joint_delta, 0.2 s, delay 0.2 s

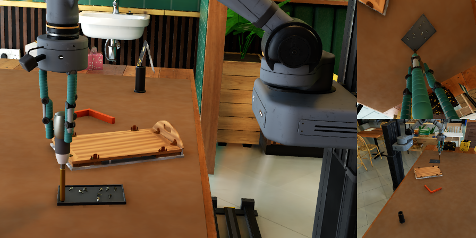R joints -67 71 45 76 -20 69 61, 568 112 163, 0 -2 -100, -99 -13 0, 37. Torso joints 754. Base. Camera 337 1227 528, -1 -96 -28, -100 -1 6

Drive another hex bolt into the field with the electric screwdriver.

R501495502491496511558483 B500500500
